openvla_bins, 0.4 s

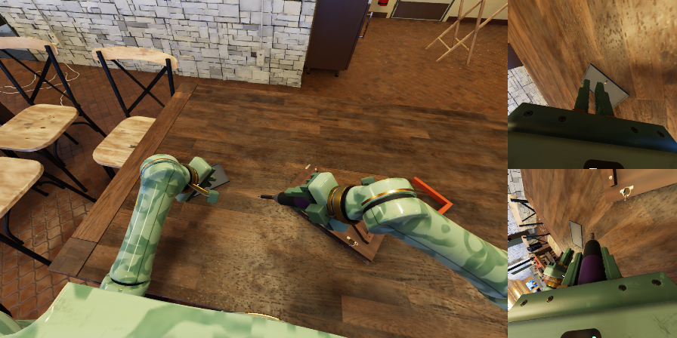R 97 70 490, -49 7 87, 54 80 24, 32. L -131 35 622, 25 9 97, -65 75 10, 12. Base. Camera 1395, 0 -61 -79

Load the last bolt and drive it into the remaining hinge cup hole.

201 127 109 77 166 116 53 124 129 141 134 136 228 27 128 128 128
